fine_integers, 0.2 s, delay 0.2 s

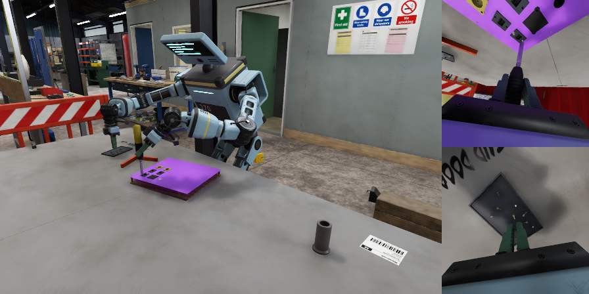R 609 -269 40, 0 0 -100, 12 99 0, 7. L 688 184 143, 51 -48 -71, 69 73 0, 30. Base. Camera 1184 1174 523, -66 -68 -32, -71 70 0
60928,-26932,3963,-1929,-31311,12,694,68785,18426,14260,8833,22270,-3660,2999,0,0,0

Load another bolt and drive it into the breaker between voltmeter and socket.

60899,-26961,4009,-1929,-31314,12,847,68771,18705,14265,8828,22201,-3686,32,-8,13,-1
